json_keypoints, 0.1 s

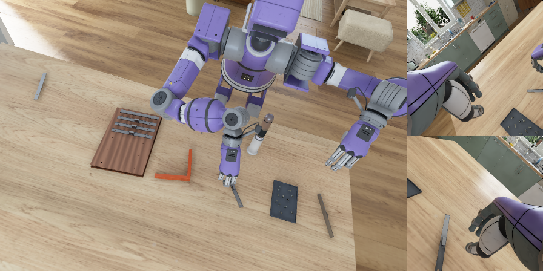R 529 29 91, 0 0 -100, 98 21 0, 21, tips 15 29 125, 24 65 126, 6 65 125, -10 40 66. L 489 295 293, 16 -6 -98, -93 33 -17, 15, tips 15 -32 124, 24 -62 126, 6 -62 125, -10 -40 66. Base. Camera 982 -40 902, -59 -6 -81, -27 95 13
{"right": {"points": [529.3, 29.3, 210.6, 509.3, 24.6, 90.6, 549.1, 33.3, 90.5], "thumb": [15.0, 29.1, 124.5], "index": [23.8, 65.0, 125.5], "middle": [5.9, 64.7, 125.1], "ring": [-10.1, 40.3, 65.9]}, "left": {"points": [468.9, 302.1, 411.4, 472.4, 300.7, 290.2, 504.6, 289.4, 296.2], "thumb": [15.3, -32.0, 124.1], "index": [24.2, -61.5, 125.5], "middle": [6.2, -61.8, 125.3], "ring": [-9.7, -40.1, 65.6]}, "base": [0.0, 0.0, 0.000]}

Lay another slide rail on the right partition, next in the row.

{"right": {"points": [529.1, 35.0, 205.4, 510.4, 25.9, 85.4, 547.9, 43.3, 85.3], "thumb": [15.1, 28.6, 124.5], "index": [23.8, 64.8, 125.5], "middle": [5.9, 65.1, 125.1], "ring": [-10.0, 40.3, 66.0]}, "left": {"thumb": [15.3, -32.2, 124.1], "index": [24.2, -60.8, 125.5], "middle": [6.2, -62.3, 125.4], "ring": [-9.8, -40.2, 65.1]}, "base": [-0.1, -0.2, 0.000]}
